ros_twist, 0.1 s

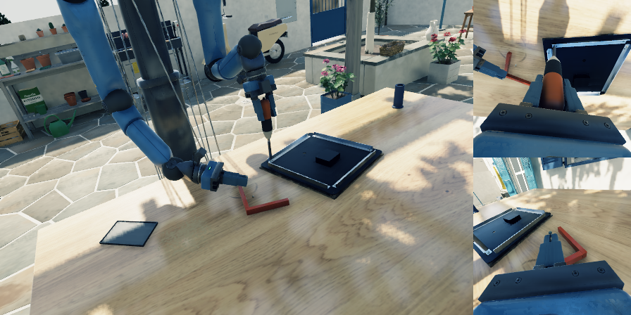R 494 35 836, 62 75 -23, 77 -64 1, 2. L 385 211 965, 24 1 -97, 1 100 1, 38. Base. Camera 1183 -272 1342, -80 35 -49, 47 87 -16

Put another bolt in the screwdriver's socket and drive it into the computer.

right_twist: {linear: {x: 0.000, y: 0.000, z: 0.000}, angular: {x: 0.00, y: 0.00, z: 0.00}}
right_gripper: {position: 0.004}
left_twist: {linear: {x: 0.058, y: -0.091, z: 0.109}, angular: {x: 0.00, y: 0.00, z: -0.30}}
left_gripper: {position: 0.029}
cmd_vel: {linear: {x: 0.000, y: 0.000}, angular: {z: 0.00}}
